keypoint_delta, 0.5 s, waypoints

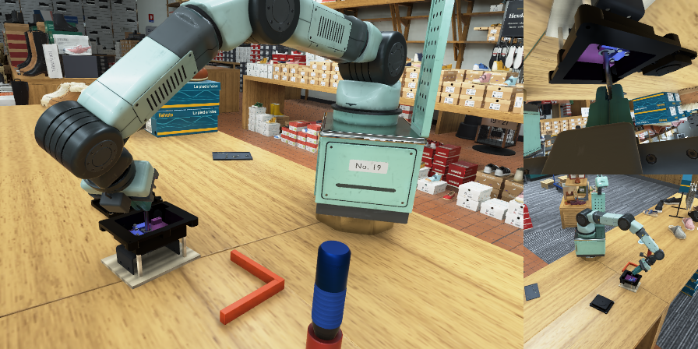R -201 258 592, 5 67 74, -100 0 7, 5. Camera 389, 1 32 95, 100 -4 0

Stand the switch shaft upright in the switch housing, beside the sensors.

R499499500517500499487500502
